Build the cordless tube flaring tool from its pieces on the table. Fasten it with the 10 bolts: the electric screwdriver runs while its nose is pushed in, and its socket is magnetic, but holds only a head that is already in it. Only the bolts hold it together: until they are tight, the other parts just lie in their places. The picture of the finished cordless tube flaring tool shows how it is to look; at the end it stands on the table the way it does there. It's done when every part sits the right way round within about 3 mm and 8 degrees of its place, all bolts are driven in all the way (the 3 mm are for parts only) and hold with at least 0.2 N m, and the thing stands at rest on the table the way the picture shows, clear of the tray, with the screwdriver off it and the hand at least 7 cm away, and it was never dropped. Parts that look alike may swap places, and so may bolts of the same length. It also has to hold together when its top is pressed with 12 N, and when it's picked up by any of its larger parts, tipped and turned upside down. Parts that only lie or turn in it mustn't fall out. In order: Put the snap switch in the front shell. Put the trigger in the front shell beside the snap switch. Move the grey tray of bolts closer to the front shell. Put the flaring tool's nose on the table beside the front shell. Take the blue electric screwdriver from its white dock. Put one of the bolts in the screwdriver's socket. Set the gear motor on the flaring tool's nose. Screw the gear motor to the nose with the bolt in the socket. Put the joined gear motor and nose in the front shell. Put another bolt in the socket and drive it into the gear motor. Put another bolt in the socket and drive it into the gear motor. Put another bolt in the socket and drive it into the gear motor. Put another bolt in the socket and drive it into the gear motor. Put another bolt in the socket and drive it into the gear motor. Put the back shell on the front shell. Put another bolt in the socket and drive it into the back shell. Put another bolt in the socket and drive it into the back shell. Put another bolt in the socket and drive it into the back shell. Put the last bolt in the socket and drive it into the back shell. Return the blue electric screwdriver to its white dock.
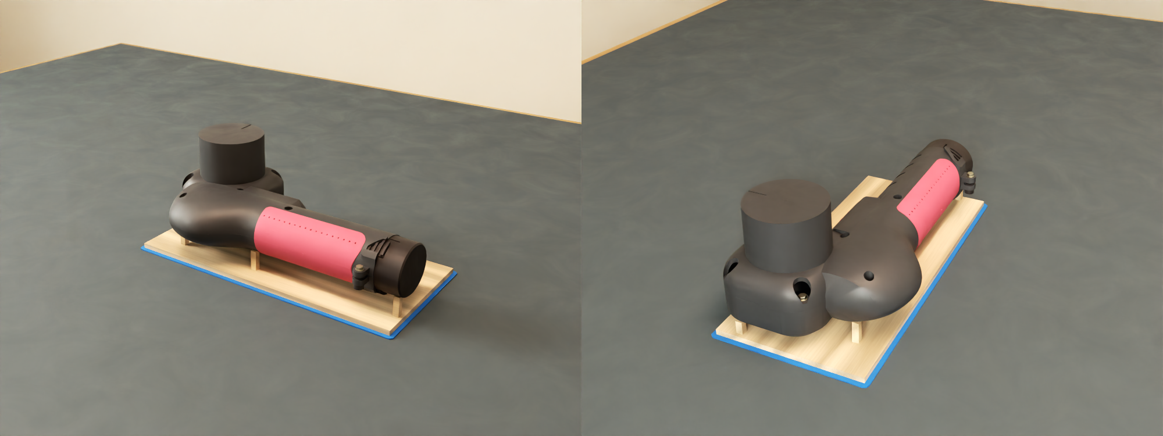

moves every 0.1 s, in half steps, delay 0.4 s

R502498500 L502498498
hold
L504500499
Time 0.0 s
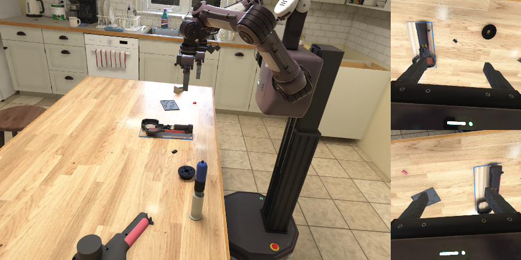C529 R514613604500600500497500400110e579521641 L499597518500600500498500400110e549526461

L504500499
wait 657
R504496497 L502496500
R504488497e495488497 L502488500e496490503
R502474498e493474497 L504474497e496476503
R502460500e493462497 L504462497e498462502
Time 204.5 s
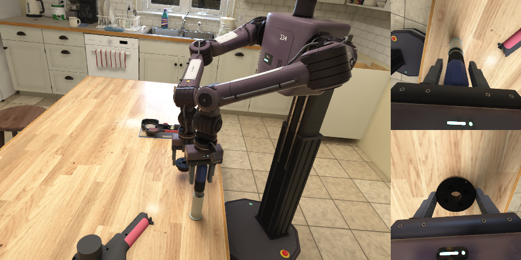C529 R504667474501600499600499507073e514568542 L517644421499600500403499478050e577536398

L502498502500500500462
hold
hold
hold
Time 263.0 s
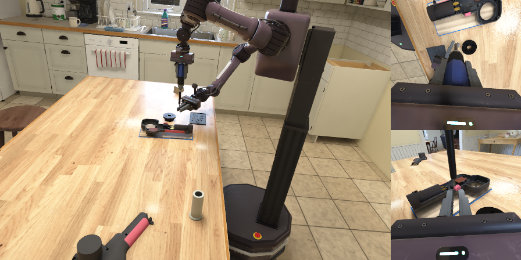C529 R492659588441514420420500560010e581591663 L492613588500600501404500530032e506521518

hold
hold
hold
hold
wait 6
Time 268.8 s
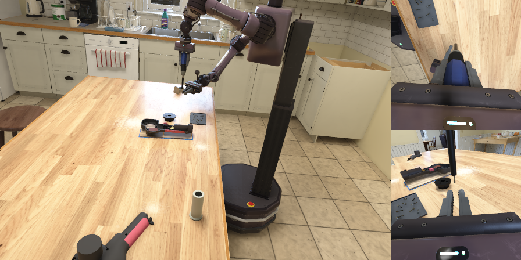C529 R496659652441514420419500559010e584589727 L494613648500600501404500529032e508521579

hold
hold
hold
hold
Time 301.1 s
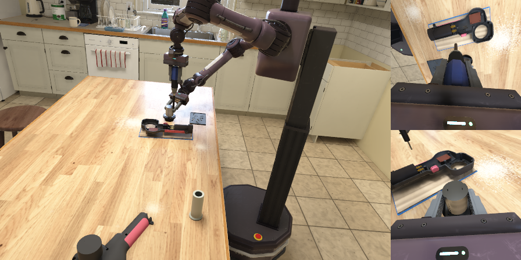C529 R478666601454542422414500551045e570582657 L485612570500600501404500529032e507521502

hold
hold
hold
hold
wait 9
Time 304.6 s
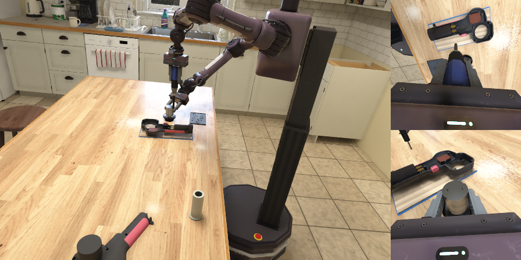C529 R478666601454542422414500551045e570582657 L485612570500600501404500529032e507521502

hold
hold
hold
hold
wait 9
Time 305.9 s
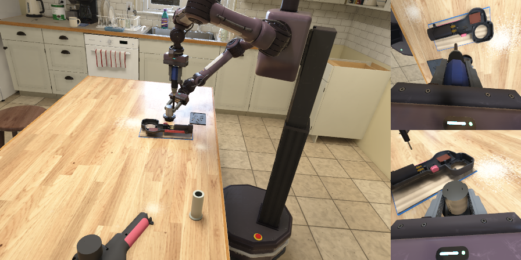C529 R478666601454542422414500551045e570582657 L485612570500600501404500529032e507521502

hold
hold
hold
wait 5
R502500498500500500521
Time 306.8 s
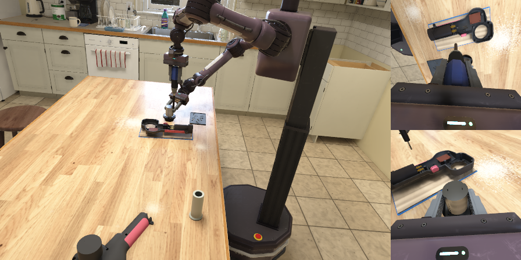C529 R478666601454542422414500551045e570582657 L485612570500600501404500529032e507521502

hold
hold
hold
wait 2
R506496501
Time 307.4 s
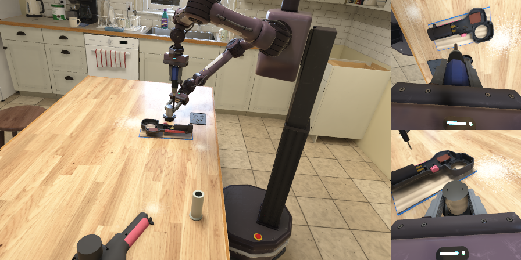C529 R478666601454542422414500551048e570582657 L485612570500600501404500529032e507521502

R512492510 L500496490
R516484523 L494496479
R526476534504510497500 L487496462
R535472538505522493500 L482496446
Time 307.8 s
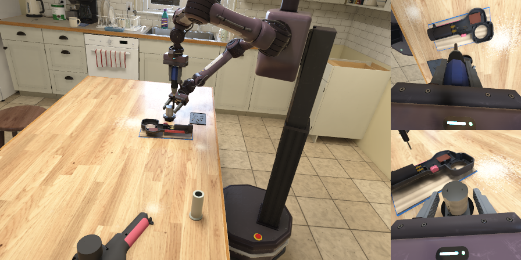C529 R478667600454542422414500551066e569583656 L485612570500600501404500529032e507521502

R532478519506540491500 L481496438e511498461
R522488486510558488500e533484537 L481496440
R517492471510566488500 L486496454
R513492471509568492500 L490498467
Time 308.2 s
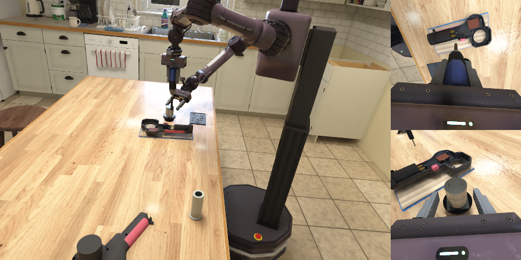C529 R482663606450544426417501556066e573579663 L482612564500600501404500529032e508521498

R515496473507570495500 L495498483
R516492475504570499500 L499496496
R516490477503570506500e477556441
R520490474503570508500
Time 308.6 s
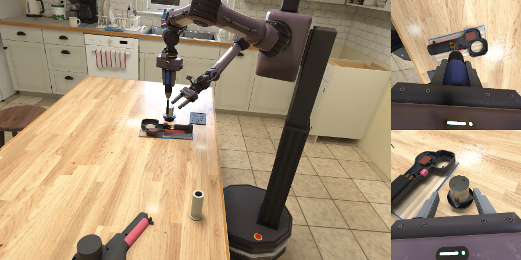C529 R486660604428553456449502586066e581575673 L479612552500600501404500529032e511521489

R522490474504570511500 L504496499
R522492476504568513500
R507498484504558513500
R484506501504544513500
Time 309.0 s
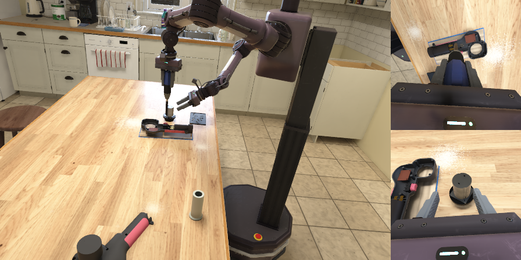C529 R489659598416554500500499600066e580585665 L478612551500600501404500529032e511521488

R476512512502526510500
R479512518501510506500
R488506514
hold
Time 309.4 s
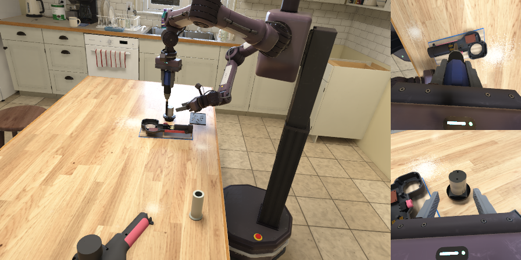C529 R492658594421546540544499590066e568592641 L478612550500600501404500529032e511521488

R502498500
hold
hold
hold
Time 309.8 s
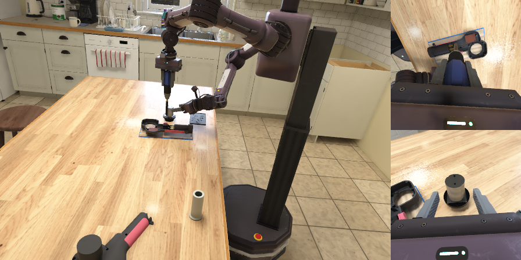C529 R487661597423543547552500586066e567595634 L478612551500600501404500529032e511521488

hold
hold
hold
hold
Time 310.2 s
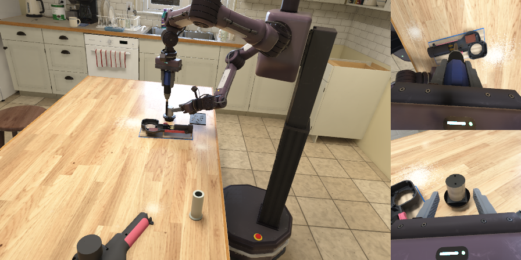C529 R487661597423543547551500586066e567595634 L478612550500600501404500529032e511521488

hold
hold
hold
hold
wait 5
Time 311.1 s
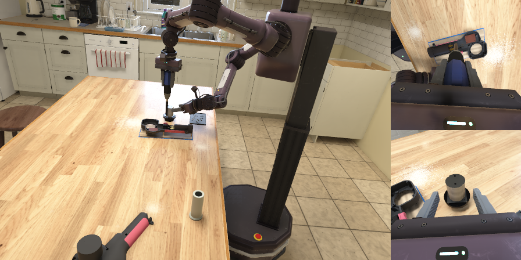C529 R487661597422543547551500586066e567595634 L478612551500600501404500529032e511521488

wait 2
R498500502
R489506508
R480510512
R477514516
R475514517498498500500
R478512514
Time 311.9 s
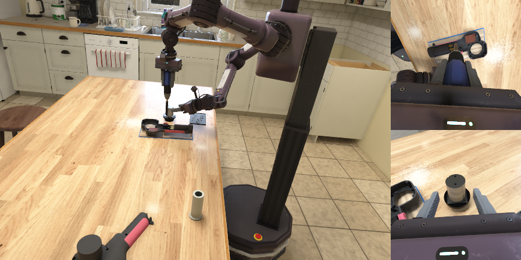C529 R486661597422543547551500586066e568595634 L478612551500600501404500529032e511521488

R482508513
R486506511
R491504508
hold
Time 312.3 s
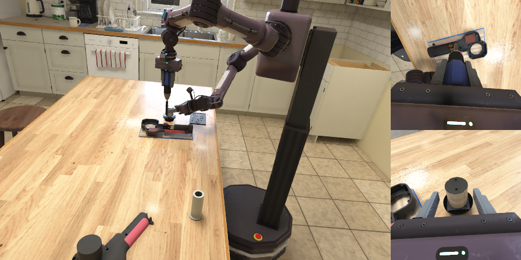C529 R480665601422543546551500586066e570597633 L478612551500600501404500529032e511521488

R502498502
R502498502500500500460
R502498502500500500460
R502496502500500500460
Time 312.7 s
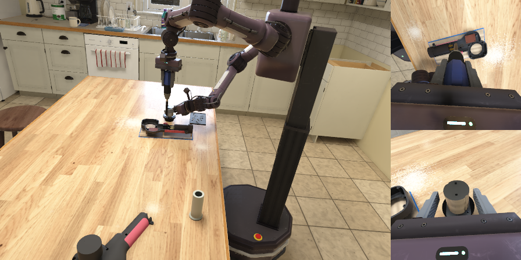C529 R477667603422543546551500586066e570598632 L478612551500600501404500529032e511521488

hold
R502498502500500502460
R502498498500500502460
R502498498500500500490
R502498498500500500490
R502498498500498500490
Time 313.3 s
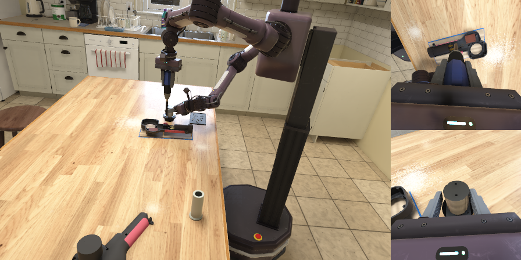C529 R477666603422543546551500586046e570598632 L478612551500600501404500529032e511521488

hold
hold
hold
hold
hold
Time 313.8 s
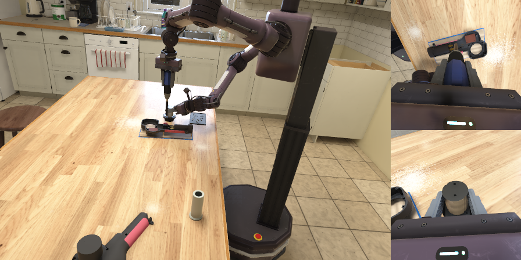C529 R477666603422543546551500586045e570598632 L478612551500600501404500529032e511521488

hold
hold
hold
hold
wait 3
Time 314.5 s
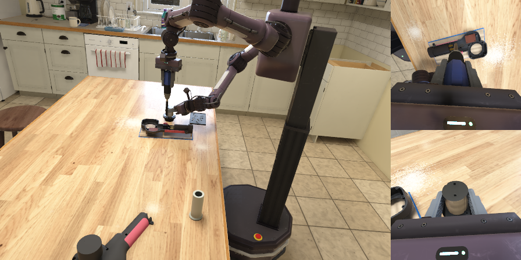C529 R477666603422543546551500586045e570598632 L478612551500600501404500529032e511521488

hold
hold
hold
hold
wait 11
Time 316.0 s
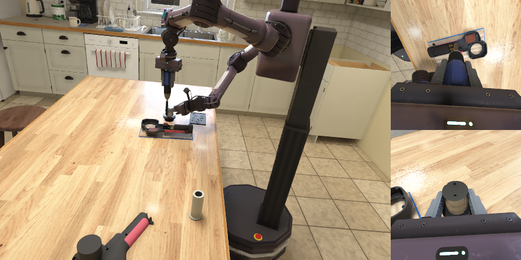C529 R477666603422543546551500586045e570598632 L478612551500600501404500529032e511521488

hold
hold
hold
hold
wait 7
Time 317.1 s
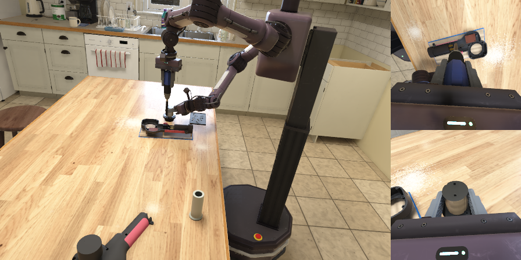C529 R477666603422543546551500586045e570598632 L478612551500600501404500529032e511521488

L503496504
L499498518
L493500540
L488504567500500500500
L483506586500500498500
L481506597
L479508599502500500500e491512609
L481508601502500500500
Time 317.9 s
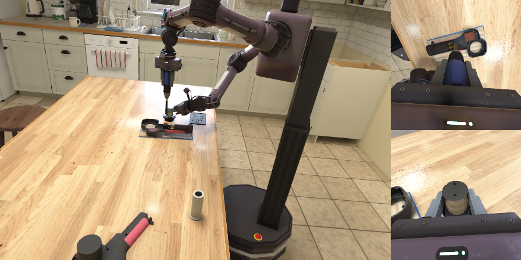C529 R477666603422543546551500586045e570598632 L477613555500600501404500529032e510521492

L481508599
L484514592502500500500
L488522579
L497536551500500500500
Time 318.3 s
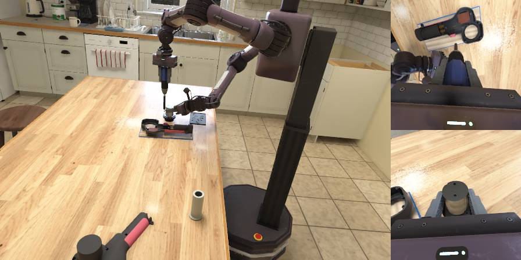C529 R477666603422543546551500586045e570598632 L472615575502600501404502529032e506523513

L506546523
L509544505
R502498498500500500500 L509534496
L508516497
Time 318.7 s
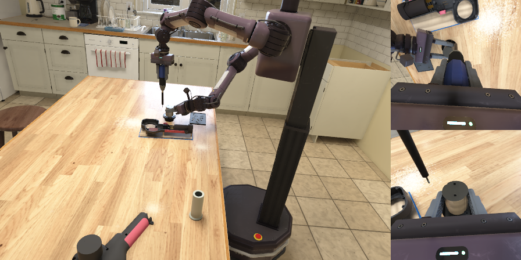C529 R477666603422543546551500586045e570598632 L467619596503600501404502529032e509530537

hold
hold
hold
hold
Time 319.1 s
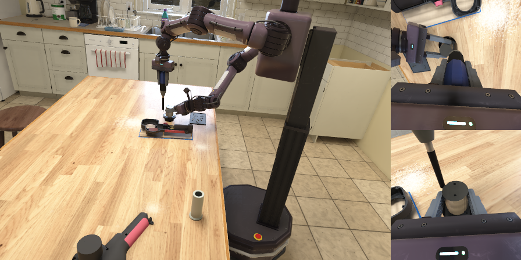C529 R477666603422543546551500586045e570598632 L468629599503600501404502529032e510536541

hold
hold
R502502498
R502506498
R502510498 L504498497
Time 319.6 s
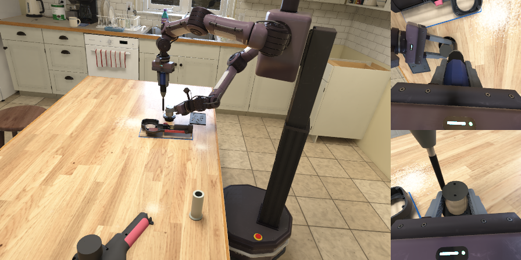C529 R477666603422543546551500586045e570598632 L468630599503600501404502529032e510537541

R502514498
R502516498
hold
hold
R502514498
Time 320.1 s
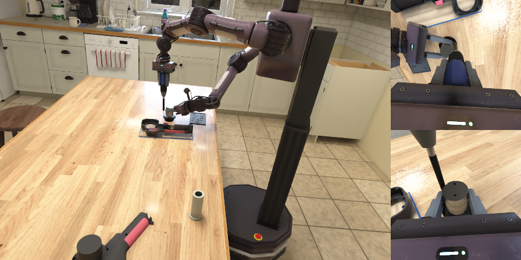C529 R477666603422542546551500586045e570598631 L469630599503600501404502530032e510537541

hold
hold
hold
hold
hold
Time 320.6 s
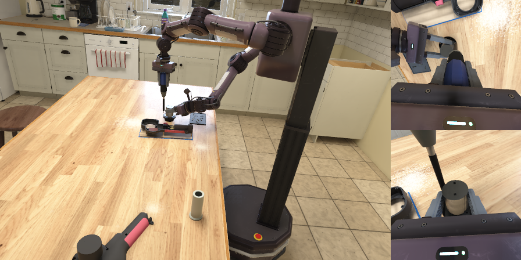C529 R477667603422541547551500586045e570599630 L469630599503600501404502530032e510537542

R502514498e498498502
R502516498
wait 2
R504516497
hold
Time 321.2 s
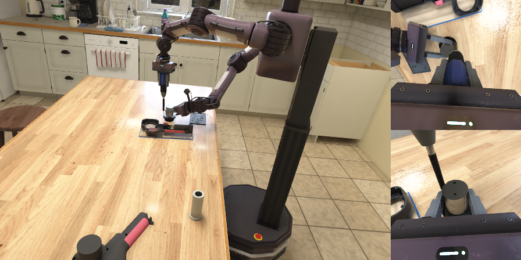C529 R477667603422541547551500586045e570598631 L469630599503600501404502529032e510537542

hold
hold
R504516497
hold
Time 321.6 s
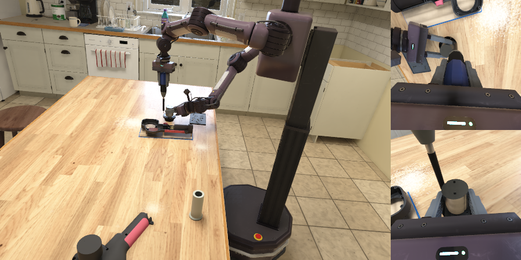C529 R477668603422541547552500586044e570598630 L469630599503600501404502529032e510537542

hold
R504514497
R504516497
hold
hold
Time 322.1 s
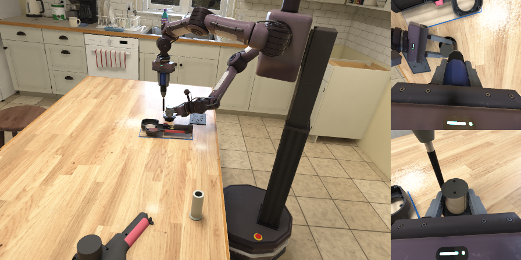C529 R477668603422541547551500586045e570598630 L469630599503600501404502529032e510537542

R503512495
R503514495
hold
R504516497
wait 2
R503516495
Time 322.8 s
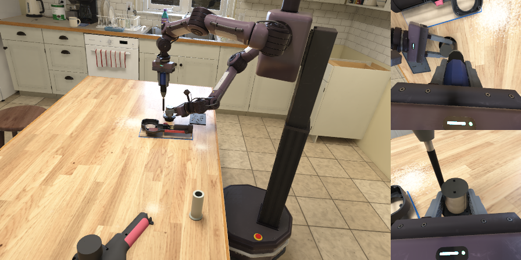C529 R477669603422541547551500586044e570598630 L469630599503600501404502530032e510537542

hold
hold
R503514495
R503516495
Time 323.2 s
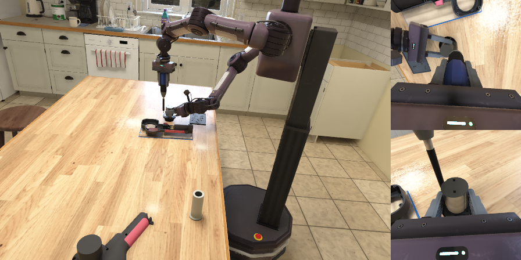C529 R477669603422541547551500586045e570598630 L469630599503600501404502529032e510537542

hold
hold
hold
R503516495
hold
